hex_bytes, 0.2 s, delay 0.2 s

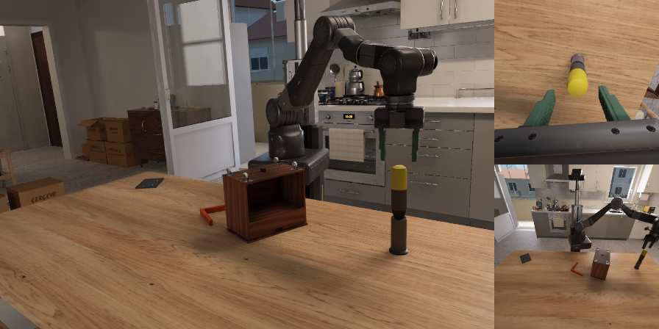R 362 245 1017, 0 100 0, 89 0 -45, 62. Base. Camera 503, -2 23 97, 100 7 0

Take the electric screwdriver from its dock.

7FA8089028008008006EB800800800
